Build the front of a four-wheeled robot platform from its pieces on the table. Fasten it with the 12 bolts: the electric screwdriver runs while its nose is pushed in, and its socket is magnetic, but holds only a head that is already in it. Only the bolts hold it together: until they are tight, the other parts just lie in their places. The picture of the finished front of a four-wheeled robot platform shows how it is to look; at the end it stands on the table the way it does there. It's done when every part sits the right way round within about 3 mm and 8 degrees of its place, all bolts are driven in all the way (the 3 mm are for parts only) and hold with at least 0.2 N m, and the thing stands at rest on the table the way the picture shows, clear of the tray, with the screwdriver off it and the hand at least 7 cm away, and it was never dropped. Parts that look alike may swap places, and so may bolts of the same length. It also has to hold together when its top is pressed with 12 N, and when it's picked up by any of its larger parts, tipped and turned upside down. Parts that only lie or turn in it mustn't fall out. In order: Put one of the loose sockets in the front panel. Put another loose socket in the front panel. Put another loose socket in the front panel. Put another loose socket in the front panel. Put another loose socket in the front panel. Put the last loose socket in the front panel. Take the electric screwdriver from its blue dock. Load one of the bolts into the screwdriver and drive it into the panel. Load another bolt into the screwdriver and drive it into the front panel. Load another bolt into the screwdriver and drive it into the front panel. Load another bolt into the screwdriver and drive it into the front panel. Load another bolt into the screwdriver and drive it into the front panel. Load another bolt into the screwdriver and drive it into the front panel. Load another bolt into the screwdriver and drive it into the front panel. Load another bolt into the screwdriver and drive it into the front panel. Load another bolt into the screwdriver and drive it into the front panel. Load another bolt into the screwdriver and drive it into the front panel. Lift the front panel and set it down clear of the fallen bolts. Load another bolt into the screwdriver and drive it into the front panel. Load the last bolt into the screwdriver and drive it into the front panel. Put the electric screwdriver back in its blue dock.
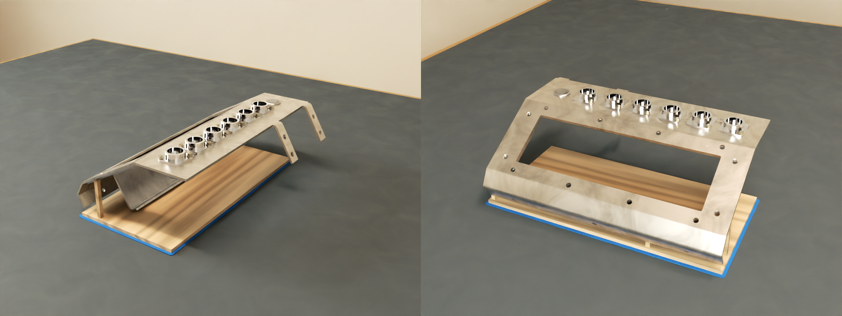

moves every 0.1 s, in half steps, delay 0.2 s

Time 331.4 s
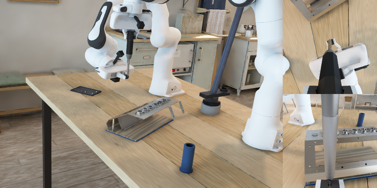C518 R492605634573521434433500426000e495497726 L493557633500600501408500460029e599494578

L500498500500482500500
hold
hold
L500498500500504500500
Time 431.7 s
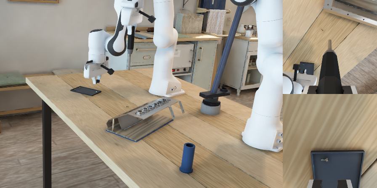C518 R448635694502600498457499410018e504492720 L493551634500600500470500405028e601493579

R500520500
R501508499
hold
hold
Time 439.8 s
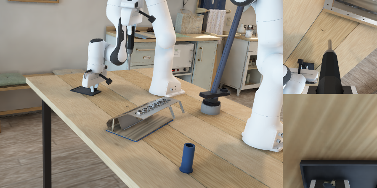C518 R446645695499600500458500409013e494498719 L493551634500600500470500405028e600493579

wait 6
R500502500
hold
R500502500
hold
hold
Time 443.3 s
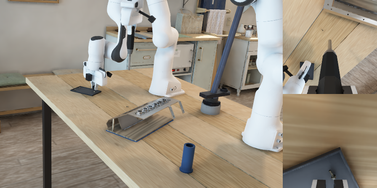C518 R446642695499600500574501432010e496497729 L493551634500600500470500405028e601493579

R501502501500422500500
R501500501500422500500e498506526
R501500501500422500500
R499498501500422500500
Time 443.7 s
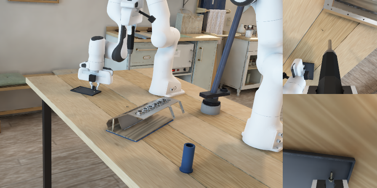C518 R446642695499600500598501478010e495498731 L493551634500600501470500405028e600493579

R500500500501422499500
R501500501500422500500
R501500501500422500500
R501500501500422500500e501508525
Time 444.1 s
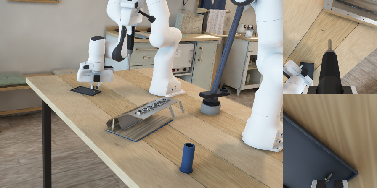C518 R446642696499600500593501536010e495499736 L493551634500600500470500405028e600493579

R500500503500422500500
R500502503500422500500
R500500500500420500500
R500500500500420500500
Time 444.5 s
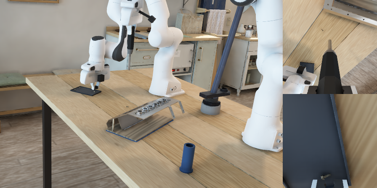C518 R447642696499600500557501582010e495500741 L493551634500600500470500405028e600493579

R501498501500422500500
R501500501501422499500e503510527
R501500501501422499500
R501500501500422500500
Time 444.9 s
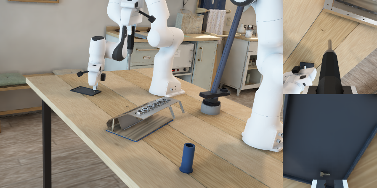C518 R447642696499600500501500600010e495502745 L493551634500600501470500405028e600493579

R500498500500422500500
R501500501499422499500
R500500500499422499500
R500500503500424500500e502510524
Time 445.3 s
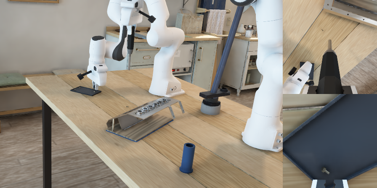C518 R447642696499600499438500579010e496504751 L493551634500600500470500405028e600493579

R500498500500430500500
R501500501500446500500
R500500500500466500500
R500500500500484500500
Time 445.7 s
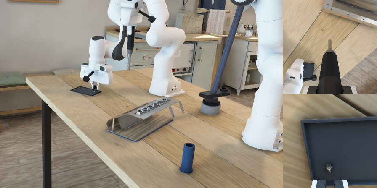C518 R447642697500600499409500542010e496506754 L493551634500600500470500405028e600493579

hold
hold
hold
hold
hold
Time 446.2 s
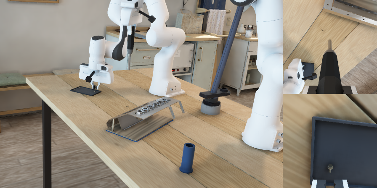C518 R447642697500600499405500532010e497506755 L493551634500600500470500405028e600493579

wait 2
R500504500500502500500
R501510501503508500500
R501510501503510500500
hold
R499502501
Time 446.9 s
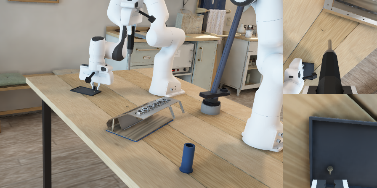C518 R447643697500600500406500535010e496506755 L493551634500600500470500405028e600493579

hold
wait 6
R500502500
hold
R499504499
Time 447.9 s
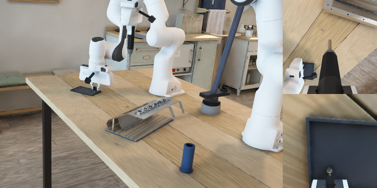C518 R447644697500600500407500536010e495507755 L493551634500600500470500405028e600493579

hold
R499504499497500500500
R501502499
R501504499
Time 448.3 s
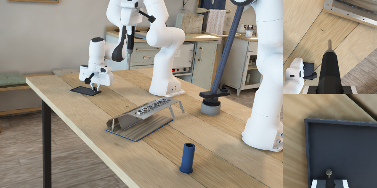C518 R447645697500600500407500537010e494507755 L493551634500600500470500405028e600493579

hold
hold
hold
R501500501
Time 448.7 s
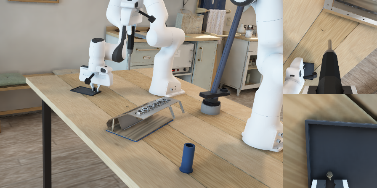C518 R447645696500600499407500537010e494508755 L493551634500600500470500405028e600493579

R501502501
R500502500
hold
hold
hold
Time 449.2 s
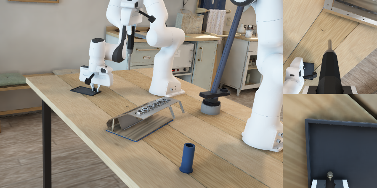C518 R447645697500600499407500536010e494508755 L493551634500600500470500405028e600493579

R500502500
hold
hold
hold
hold
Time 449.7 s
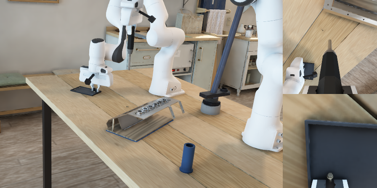C518 R447646696500600499407500537010e494509755 L493551634500600500470500405028e600493579

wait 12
R500502500
hold
hold
hold
hold
R500500500500498500490
hold
hold
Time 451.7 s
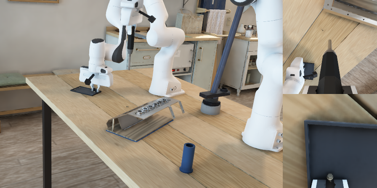C518 R447646696500600499407500536010e493509755 L493551634500600500470500405028e600493579

hold
hold
hold
hold
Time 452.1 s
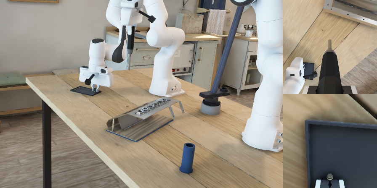C518 R447646696500600499407500536002e493509755 L493551634500600500470500405028e600493579

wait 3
R500496500
R500484500
R500470500500504500500
R501452493498520496500e537468496
R503442481495538490500
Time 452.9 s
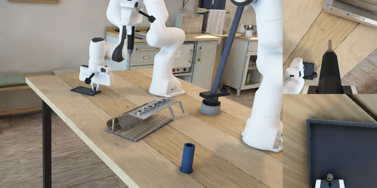C518 R447644697500600499407500536002e494508755 L493551634500600500470500405028e600493579

R507454471492562485500
R514474464489578479500
R515484463490584475500
R515484460495584473500 L500498500
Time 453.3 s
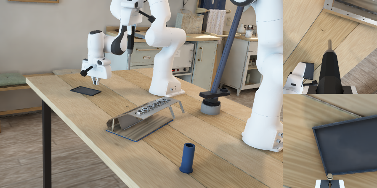C518 R448634692507600494425509566002e502501753 L493551634500600500470500405028e600493579

R515482460499584469500
R515482460500584467500
R514484464504582466500
R516482465506580464500
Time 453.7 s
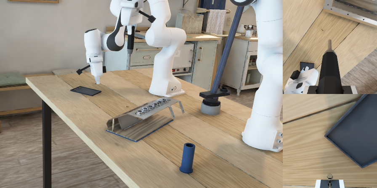C518 R452630683522596480492522597002e502501753 L493551634500600500470500405028e600493579

R518480465508578461500
R521480465511578459500
R521482465514576456500
R518482465515574454500
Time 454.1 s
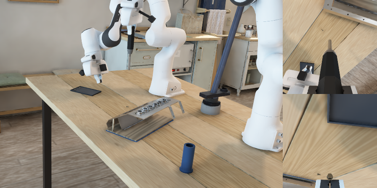C518 R456626675533589470553509584002e501500751 L493551634500600500470500405028e600493579

R518482465516572453500
R520480467519570450500
R521480468522568447500
R521480468525564447500
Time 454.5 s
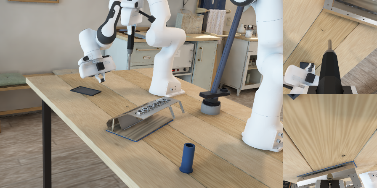C518 R460622668544580459587474542002e501499748 L493551634500600500470500405028e600493579

R523482469526562445500
R524482468529560442500
R526482469531558439500
R524480471534556439500
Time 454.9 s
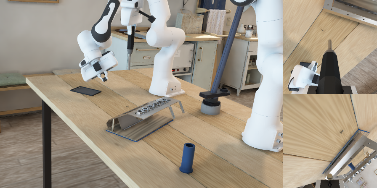C518 R465619662552570452580440498002e500498744 L493551634500600500470500405028e600493579

R524480471534552439500
R524480471534550436500
R526482472537546433500
R526482472540544433500
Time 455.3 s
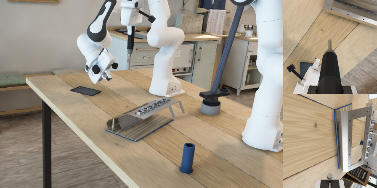C518 R470614656560557445535418454002e499497739 L493551634500600500470500405028e600493579

R529482472541540432500
R529480472542536430500e488506492
R530480473542532430500
R530480473544530429500
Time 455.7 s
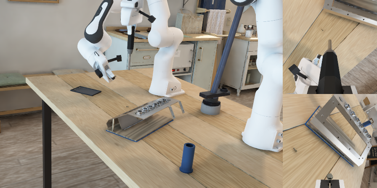C518 R476611649567542439476434429002e498496734 L493551634500600500470500405028e600493579

R533482470544526429500
R535482467540520433500
R545486460527512456500
R549488456513506480500e502496486
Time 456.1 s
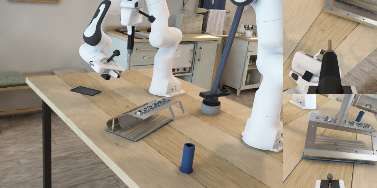C518 R483606643571527435437483424002e496497732 L493551634500600500470500405028e600493579

R542492463504502493500
R527496476
R512498490
hold
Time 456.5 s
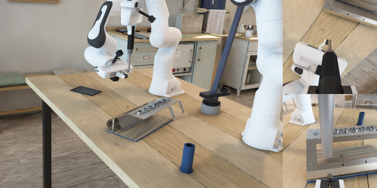C518 R492604635572521434433501426002e495497728 L493551634500600500470500405028e600493579

hold
R500500500
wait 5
L499502499
L497510500
L496516502
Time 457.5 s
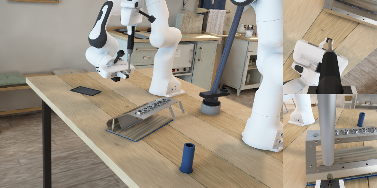C518 R493604634572521434433500426002e496497728 L493551634500600500470500405028e600493579

L496520502
L497518500
L499512499
L500506500
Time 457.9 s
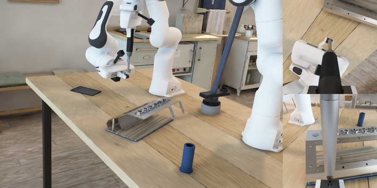C518 R493604634572521434433500426002e496497728 L492556634500600500470500405028e599494579

L500504500
hold
hold
hold
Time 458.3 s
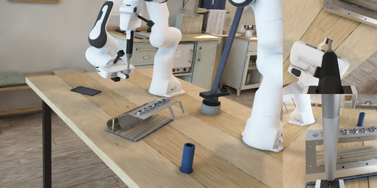C518 R493604634572522434433500426002e496497728 L492557634500600500470500405028e599494579

R500498500
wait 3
L500500500500504500500
L500500500500510500500
L500502500500516500500
L500502500500518500500
L500502500500520500500
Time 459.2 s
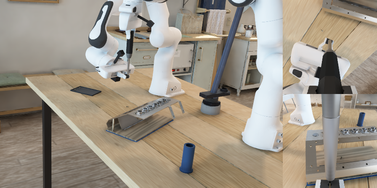C518 R493604634572522434433500426002e496497728 L492557634500600501464501407028e599494579

L500500500500520500500
L500500500500520500500
L500500500500518500500
L500502500500510500500
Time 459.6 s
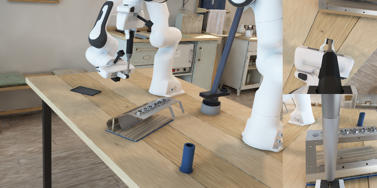C518 R493604634572522434433500426002e496497728 L492557634500600501450501413028e599494579

L501502501500500500500
L501504501
hold
hold
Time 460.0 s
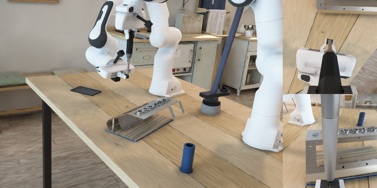C518 R493604634572522434433500426002e496497728 L492557634500600501447501415028e599494579

hold
L500502500
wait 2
L500502500500506500500
L500502500500514500500
L500500500500518500500
L500500500500518500500
L500500500500520500500
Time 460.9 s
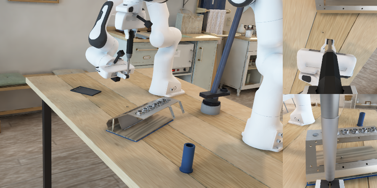C518 R493604634572522434433500426002e496497728 L492557634500600500443500418028e599494579

L500502500500520500500
L500502500501520501500
L500502500501516501500
L500502500500506500500
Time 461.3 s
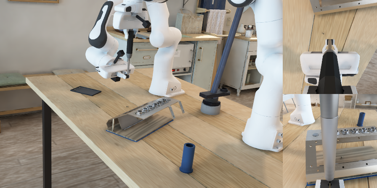C518 R493604634572522434433500426002e496497728 L492557634500600501430500428028e599494578

L500502500500498500500
hold
L500502500
hold
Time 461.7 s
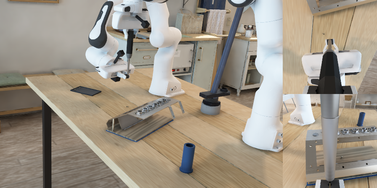C518 R493604634572522434433500426002e496497728 L493557634500600501427500431028e599494578

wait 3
L499502501500502500500
L499500501500508500500
L499500501500514500500
L500500500500518500500
L500500500501520501500
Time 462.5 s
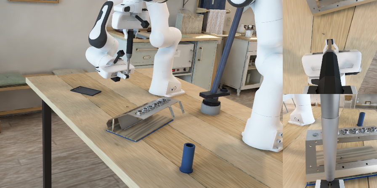C518 R493604634572522434433500426002e496497728 L492557634500600501425500434028e598494578

L500500500501520501500
L500500500500520500500
L500500500500518500500
L500500500500512500500
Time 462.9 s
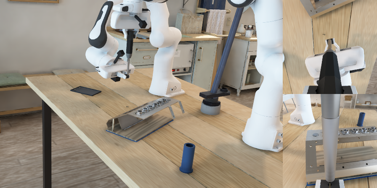C518 R493604634572522434433500426002e496497728 L492557634500600501417500445028e599494578

L500502500500502500500
L499502501500496500500
hold
L500502500
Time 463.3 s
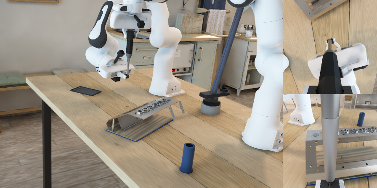C518 R493604634572522434433500426002e496497728 L492557634500600501412500452028e598494578

hold
hold
hold
hold
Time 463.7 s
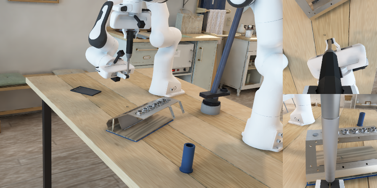C518 R493604634572522434433500426002e496497728 L492557634500600501413500451028e598494578

L501500499
L504498498
hold
L501500499
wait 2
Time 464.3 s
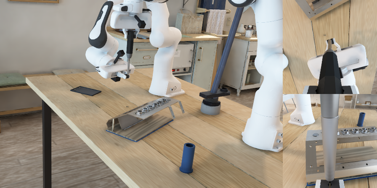C518 R493604634572522434433500426002e496497728 L493557634500600501413500451028e599494578

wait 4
L500500500500494500500
L500500500500474500500
L499500501500450500500
L499498501500432500500
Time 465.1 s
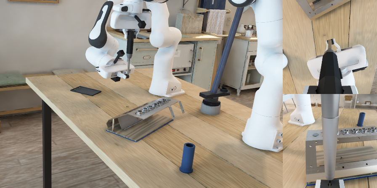C518 R493604634572522434433500426002e496497728 L493557634500600501417500444028e599494578

L500498500501424499500
L500498500501422499500
L500498500500422500500
L501498501500422500500
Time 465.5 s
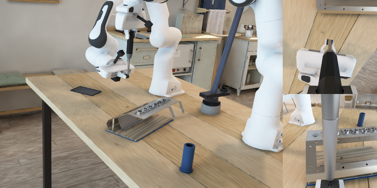C518 R493604634572521434433500426001e496497728 L493557634500600501459501409028e599494579

L500498500500434500500
L500500500501474499500
L500500500501510499500
hold
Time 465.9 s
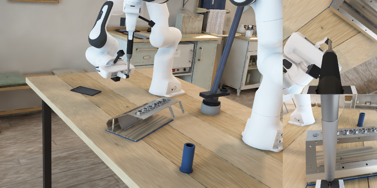C518 R493604634572521434433500426002e496497728 L493557634500600501500501400028e600494580

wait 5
R500500500500500500514
R500500500500500500508
hold
hold
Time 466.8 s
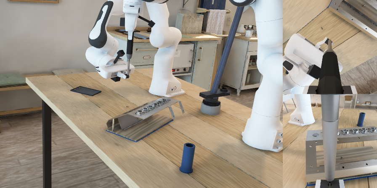C518 R493604634572522434433500426002e496497728 L493557634500600501494501400028e600494580

hold
hold
hold
hold
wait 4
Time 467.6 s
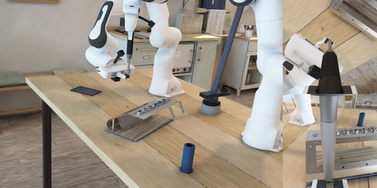C518 R493604634572522434433500426009e496497728 L493557634500600501494501400028e600494580

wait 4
R496500502 L500496500
R488500510 L501486499
R473500524501500501509 L511480491
R452504543503500506500 L533488470499500501500
